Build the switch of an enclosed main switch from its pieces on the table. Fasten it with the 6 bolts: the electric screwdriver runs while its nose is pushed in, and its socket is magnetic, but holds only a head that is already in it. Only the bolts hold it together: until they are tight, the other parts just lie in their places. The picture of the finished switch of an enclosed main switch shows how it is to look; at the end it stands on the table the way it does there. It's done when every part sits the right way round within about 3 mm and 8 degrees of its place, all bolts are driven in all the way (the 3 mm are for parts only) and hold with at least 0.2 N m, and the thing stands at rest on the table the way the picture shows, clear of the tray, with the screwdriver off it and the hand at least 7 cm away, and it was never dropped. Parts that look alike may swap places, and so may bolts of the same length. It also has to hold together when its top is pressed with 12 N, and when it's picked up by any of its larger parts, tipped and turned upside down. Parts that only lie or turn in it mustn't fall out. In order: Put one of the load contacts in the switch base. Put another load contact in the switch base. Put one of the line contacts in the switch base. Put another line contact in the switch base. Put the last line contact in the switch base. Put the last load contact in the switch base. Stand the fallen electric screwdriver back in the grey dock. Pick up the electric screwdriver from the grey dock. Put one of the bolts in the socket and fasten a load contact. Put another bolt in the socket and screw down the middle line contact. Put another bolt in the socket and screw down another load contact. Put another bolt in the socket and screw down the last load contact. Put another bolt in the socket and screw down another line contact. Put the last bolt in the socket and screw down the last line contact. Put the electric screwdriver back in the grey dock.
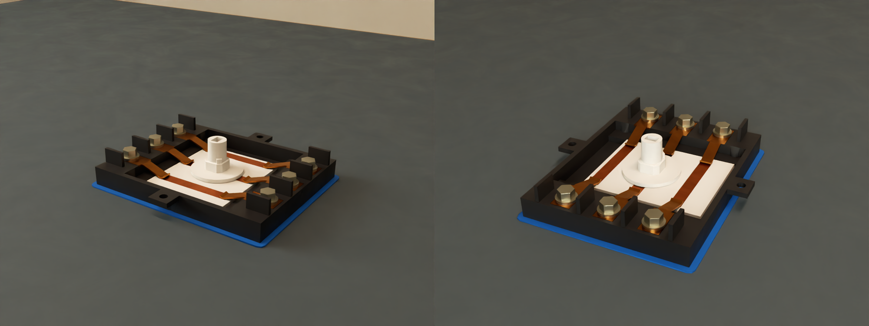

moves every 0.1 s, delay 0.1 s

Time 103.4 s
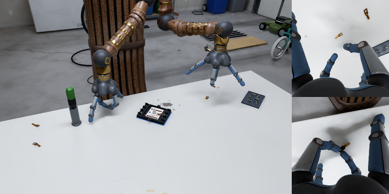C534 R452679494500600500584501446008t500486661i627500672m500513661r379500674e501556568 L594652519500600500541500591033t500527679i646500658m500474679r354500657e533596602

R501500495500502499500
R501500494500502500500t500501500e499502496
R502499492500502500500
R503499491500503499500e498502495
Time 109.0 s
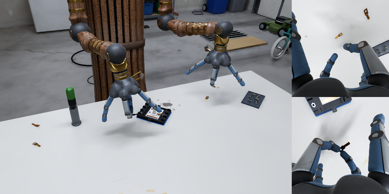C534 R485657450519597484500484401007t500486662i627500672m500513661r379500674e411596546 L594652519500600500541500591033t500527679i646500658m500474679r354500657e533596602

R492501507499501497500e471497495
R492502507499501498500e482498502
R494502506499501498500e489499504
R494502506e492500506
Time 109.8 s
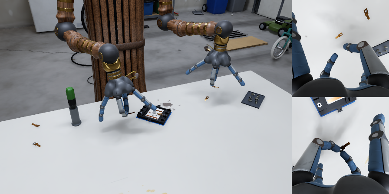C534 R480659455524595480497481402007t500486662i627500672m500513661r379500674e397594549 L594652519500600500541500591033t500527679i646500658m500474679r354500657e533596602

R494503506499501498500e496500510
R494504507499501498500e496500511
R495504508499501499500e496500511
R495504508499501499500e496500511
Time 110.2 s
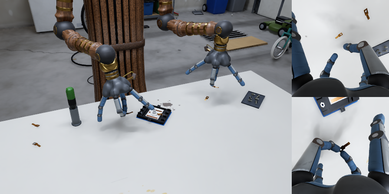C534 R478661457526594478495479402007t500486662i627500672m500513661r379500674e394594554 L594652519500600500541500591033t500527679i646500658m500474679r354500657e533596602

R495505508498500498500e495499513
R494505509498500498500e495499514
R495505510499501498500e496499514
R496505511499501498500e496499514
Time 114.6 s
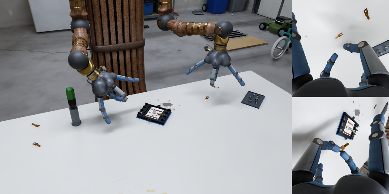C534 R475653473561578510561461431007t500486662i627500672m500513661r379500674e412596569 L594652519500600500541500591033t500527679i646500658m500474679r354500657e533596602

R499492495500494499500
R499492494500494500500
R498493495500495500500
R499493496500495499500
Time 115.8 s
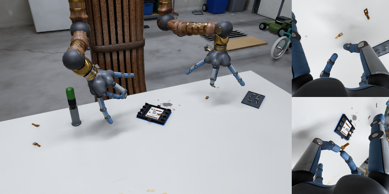C534 R474646468560577522572460443007t500486662i627500672m500513661r379500674e415596556 L594652519500600500541500591033t500527679i646500658m500474679r354500657e533596602

R500498500
R499498500500499500500
R499499500
hold
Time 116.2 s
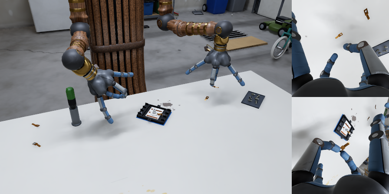C534 R474645468560577523573460445007t500486662i627500672m500513661r379500674e415596555 L594652519500600500541500591033t500527679i646500658m500474679r354500657e533596602

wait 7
Rt500502499
hold
hold
Rm500496498
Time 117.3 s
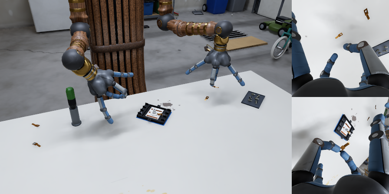C534 R474645468560577523573460445007t500486662i627500672m500513661r379500674e415596555 L594652519500600500541500591033t500527679i646500658m500474679r354500657e533596602

R501502499501500499500 L496498499500501501500
R503506496501500497500t500503498 L491498496499502502500
R505511493501500495500 L484497493498504504500
R506515492502500493500 L476495490497507506500
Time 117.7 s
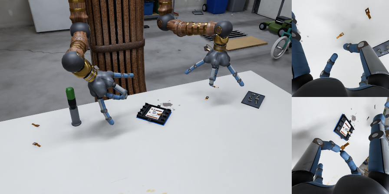C534 R476647466562575524572458444007t500486662i627500672m500513662r379500674e416596552 L591651518498600499543502590033t500527679i646500658m500474679r354500657e533596602

R506517491502500492500 L467494486496509507500
R506516491502500493500 L461493483496510509500
R505513493502500495500 L458492481495511511500
R503508495501500497500 L457493479493512511500
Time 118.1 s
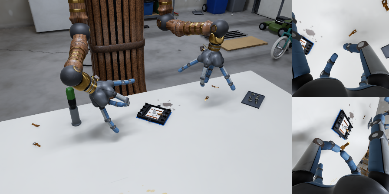C534 R479655462570566527567453443007t500486662i627500672m500513662r379500674e417596546 L576649510485599495555512583033t500527679i646500658m500474679r354500657e532596602

R501504499500500498500 L457493480493512511500
L457492481492512511500
R500499501 L456493481491512511500
L455494481491512510500
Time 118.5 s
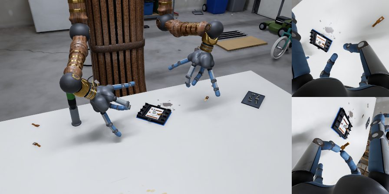C534 R480656461571564528566451443007t500486662i627500672m500513662r379500674e417595545 L556646501469594488566530569033t500527679i646500658m500474679r354500657e532596601

L455493479491511510500
L456492479490511511500
L456493479489511510500
L454493480489510510500
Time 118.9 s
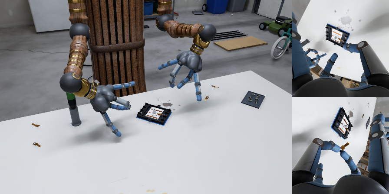C534 R480656461571564528566451443007t500486662i627500672m500513662r379500674e417595545 L535643491453586483571549551033t500527679i646500658m500474679r354500657e531596599

L453493480489510510500
L454492479488509509500
L456493480488508509500
L458495482488508508500
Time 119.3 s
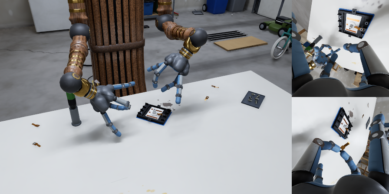C534 R480656461571564528566451443007t500486662i627500672m500513662r379500674e417595545 L514639481439576478570565530033t500527679i646500658m500474679r354500657e530596597

L461499483490506507500
L465504485492504506500
L470509488494503504500
L476511491496502502500
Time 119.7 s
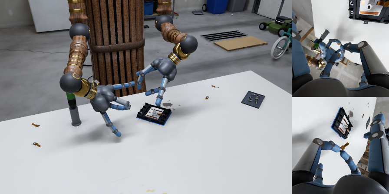C534 R480656461571564528566451443007t500486662i627500672m500513662r379500674e417595545 L497640474430566474565574515033t500527679i646500658m500474679r354500657e529596594

L482511494
L487510496
L492508498
L495504500
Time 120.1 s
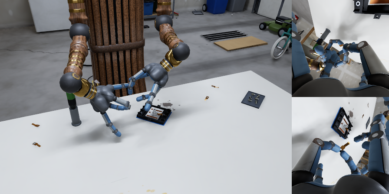C534 R480656461571564528566451443007t500486662i627500672m500513662r379500674e417595545 L489645471429565474564575512033t500527679i646500658m500474679r354500657e529596593

L498501501
L500500501
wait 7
Rm500495497
hold
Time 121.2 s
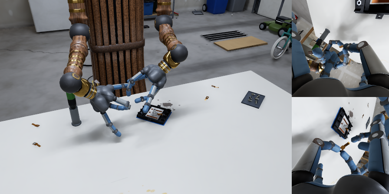C534 R480656461571564528566451443007t500486662i627500672m500513662r379500674e417595545 L489646470429565474564575512033t500527679i646500658m500474679r354500657e529596593

hold
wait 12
Rm500495496
hold
hold
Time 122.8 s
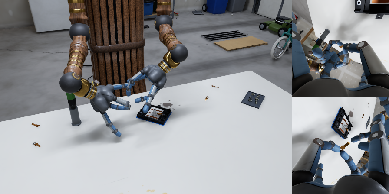C534 R480656461571564528566451443007t500486662i627500672m500512662r379500674e417595545 L489646470429565474564575512033t500527679i646500658m500474679r354500657e529596593

hold
Rt500503498
hold
hold
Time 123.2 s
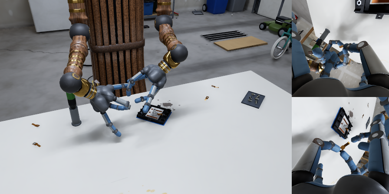C534 R480656461571564528566451443007t500486663i627500672m500512662r379500674e417595545 L489646470429565474564575512033t500527679i646500658m500474679r354500657e529596593

hold
Rm500496497
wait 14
L499500500
L498501499
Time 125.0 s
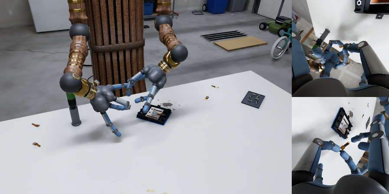C534 R480656461571564528566451443007t500486663i627500672m500512662r379500674e417595545 L489646470429565474564575512033t500527679i646500658m500474679r354500657e529596593

L496503499
L494505499
Rm500496498 L493507498
L492508498
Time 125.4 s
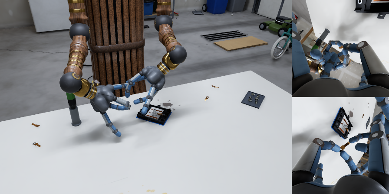C534 R480656461571564528566451443007t500486663i627500672m500512662r379500674e417595545 L486648469429565474564575512033t500527679i646500658m500474679r354500657e528596591

L493506499
Rt500504498m500496497 L495504499
L496503500
L497502500
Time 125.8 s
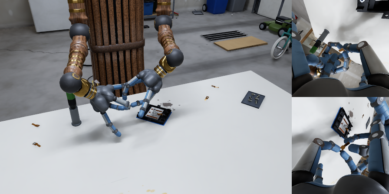C534 R480656461571564528566451443007t500486663i627500672m500512662r379500674e417595545 L483650468429565474564575512033t500527679i646500658m500474679r354500657e528596590

hold
L499500501
hold
hold
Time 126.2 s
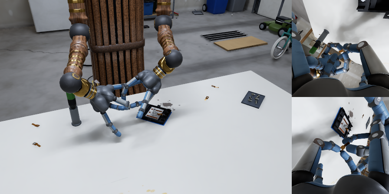C534 R480656461571564528566451443006t500487663i627500672m500513662r379500674e417595545 L483651468429565474564575512033t500527679i646500658m500474679r354500657e528596590

Lt500498500m500502500
Lt500495500m500505500
hold
Lt500495500m500505500
Lt500495500m500505500
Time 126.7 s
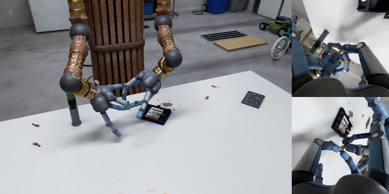C534 R480656461571564528566451443006t500487663i627500672m500513662r379500674e417595545 L483651468429565474564575512024t500522679i646500658m500478679r354500657e528596590

Lt500495500m500505500
Lt500495500m500505500
Lt500495500m500505500
Lt500495500m500505500
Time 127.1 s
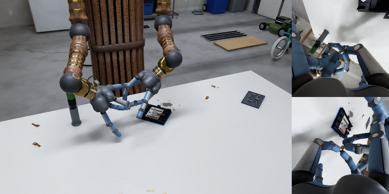C534 R480656461571564528566451443006t500487663i627500672m500513662r379500674e417595545 L483651468429565474564575512012t500515679i646500658m500483679r354500657e528596590

Lt500495500m500506500
Lt500495500m500506500
Lt500495500m500506500
Lt500495500m500506500
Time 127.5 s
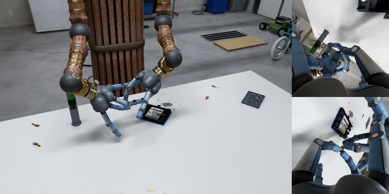C534 R480656461571564528566451443006t500487663i627500672m500513662r379500674e417595545 L483651468429565474564575512001t500510679i646500658m500489680r354500657e528596590

Lt500497498i499500501m500505497r501500501
Lt500495496i494500505m500510493r504500504
Rm500495497 Lt500492494i492500506m500513490r507500506
Rt500503497 Lt500492495i492500506m500511493r508500507
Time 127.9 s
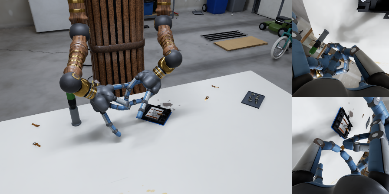C534 R480656461571564528566451443006t500487663i627500672m500513662r379500674e417595545 L483651468429565474565575512000t500509679i641500661m500492678r357500660e528596590

Lt500492495i492500506m500511493r508500506
Li492500506r508500506
Lt500492496i492500505m501511494r508500506
Li492500505r508500505
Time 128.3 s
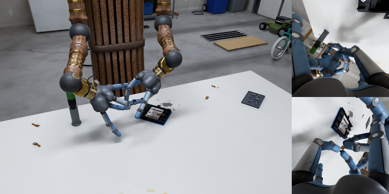C534 R480656461571564528566451443006t500487663i627500672m500513663r379500674e417595545 L483651468429565474565575512000t500508678i632500668m500492678r366500668e528596590

Rt500503498 Li492500505r508500505
Li492500505r504500502
Li492500504r505500503
Li491500504r505500503
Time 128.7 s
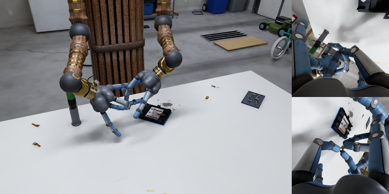C534 R480656461571564528566451443006t500487663i627500672m500513663r379500674e417595545 L483651468429565474565575512000t500508679i622500674m500491679r374500672e528596590

Rm499494496 Li493500503r506500503
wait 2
Lr503500501
Lr503500501
Lr504500501
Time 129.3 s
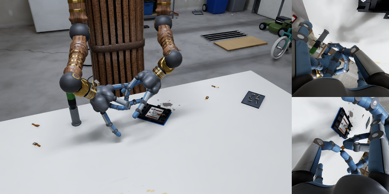C534 R480656461571564528566451443006t500487663i627500672m500513663r379500674e417595545 L483651468429565474565575512000t500508679i616500676m500491679r383500676e528596590

Lr503500501
hold
hold
hold
hold
hold
Lm502511493
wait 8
Rt500502498
Lm501511494
Rm499494495
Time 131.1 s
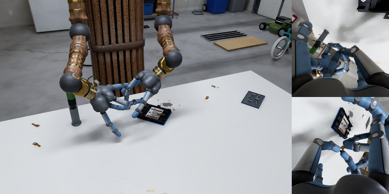C534 R480656461571564528566451443007t500487663i627500672m500513662r379500674e417595545 L483651468429565474565575512000t500508679i616500676m500491678r385500677e528596590

hold
hold
Rm499495496
hold
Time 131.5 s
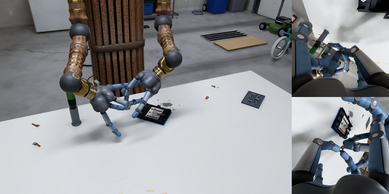C534 R480656461571564528566451443007t500486663i627500672m500512662r379500674e417595545 L483651468429565474565575512000t500508679i616500676m500491679r385500677e528596590

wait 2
Rt500503499m499496497
Rt500501500i502500499m500498499
Rt500499500i501500500m500501500 Lm502511493
Rt500498500
Rm500502500
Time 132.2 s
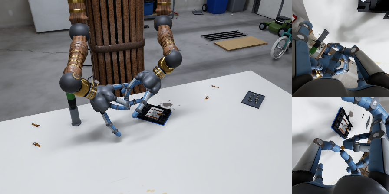C534 R480656461571564528566451443007t500486663i628500672m500513662r379500674e417595545 L483651468429565474565575512000t500508679i616500676m500491679r385500677e528596590

Lt499492495m501511494
Rt500498500i502500499m500503501r498500499 Lt499492495
Rt500495500i507500495m500506501r492500496 Lt499492495
Ri512500491m500507501r484500490
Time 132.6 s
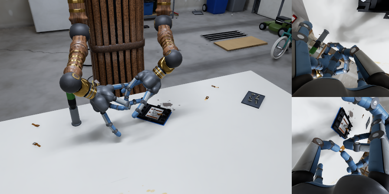C534 R480656461571564528566451443012t500484663i627500672m500515662r378500674e417595545 L483651468429565474565575512000t500508678i616500676m500491679r385500677e528596590

Rt500497500i513500490r482500488
Ri511500492m500503500r486500490
R500498501t500498500i509500493r491500493
R498497500r494500495
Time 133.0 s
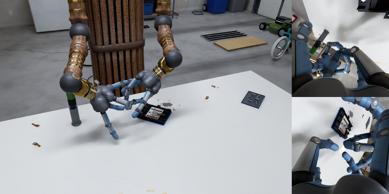C534 R480656461571564528566451443022t500480663i642500661m500521663r360500662e417595545 L483651468429565474564575512000t500508678i616500676m501491679r385500677e528596590

R494494498i503500497r495500496
R490490497
R484486495499500502500 L502499502500500499500
R477484492498500505500t500499500m500502500 L505500503499500497500
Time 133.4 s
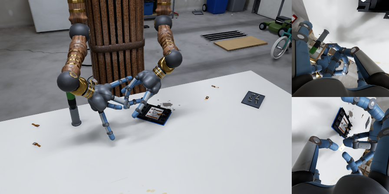C534 R476653460571565527566452443024t500478663i645500658m500521663r354500657e417595544 L483651468429565474565575512000t500508678i616500676m501491679r385500677e528596590

R468489488497500511500 L513502506499501492500
R462495485495501517500t500498500m500502500 L521504511499502486500
R458498484493501521500m500502500 L530505515499502480500m500511494
R456500484492500523500t500498500m500502500 L536506518500503476500
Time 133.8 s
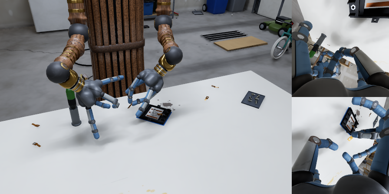C534 R460650454557579522574461445027t500477663i646500658m500523663r354500657e416595543 L490653471440576474576564510000t500508678i616500677m501491679r385500677e528596595

R455501482492501525500 L539507520500503474500
R455501481492501525500t500498499m500502500 L539508520500504473500
R457501482491501525500 L540508519501504472500
R461501483491501524500t500498500m500502500 L541508518502504472500
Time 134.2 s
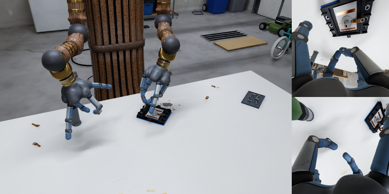C534 R439651445526596510583483447031t500475663i646500658m500525663r354500657e416595542 L509657480472593476595530505000t500508678i616500677m501492679r385500677e529596601

R469501487493501520500 L539509518503504473500e505500507
R478500491495500514500 L538510519503504473500
R488500495497500508500 L540509519503505472500
R496499499499500504500 L541508519504504473500
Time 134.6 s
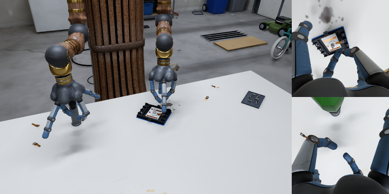C534 R426652439502600501585499447034t500473663i646500658m500527663r354500657e417595541 L528661487510598480599490499000t500508678i616500677m501492679r385500677e531596606

L539509519505504473500
L539510518505504473500
L536512517505503474500
L531513516505503477500m499511494
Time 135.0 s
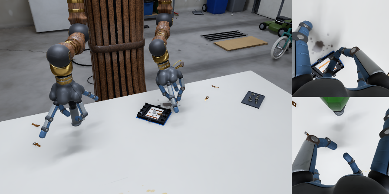C534 R425652439500600501585500447034t500473663i646500658m500527663r354500657e417595541 L547665495546588485588453490000t500508678i616500677m501492679r385500677e532596608

L523514513504502484500
L514517508502501490500
L506517504
L502514502
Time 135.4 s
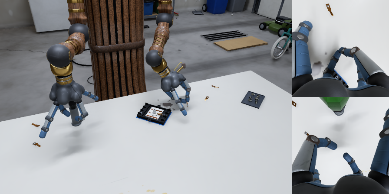C534 R425652439500600501585501447034t500473663i646500658m500527663r354500657e417595541 L556672500563577488576436485000t500508678i616500677m501492679r385500677e532596608

L501511502
L500509501
L500506501
L500504501t500494497m500509495
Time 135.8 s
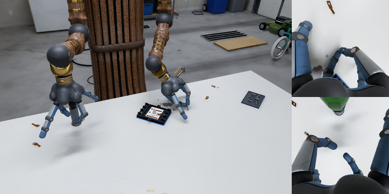C534 R425652439500600501585501447034t500473663i646500658m500527663r354500657e417595541 L556676500563577488575436486000t500507678i616500677m501492679r385500677e531596607

L499502501t500498499m500503498
L497500501t500501500m500499500
L496499501t500501500m500499500
L496498502t500500499m500501500
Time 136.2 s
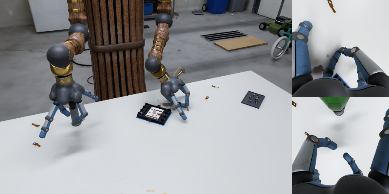C534 R425652439500600501585501447034t500473663i646500658m500527663r354500657e417595541 L555677500563577488575436486000t500509679i616500677m500490679r385500677e531596607

L495497502t500500499m500500499
L494497502t500502500i502500499m500499499r498500499
L493497502t500509500i510500495m500492499r490500495
L491497503t500515500i520500489m500485499r483500491
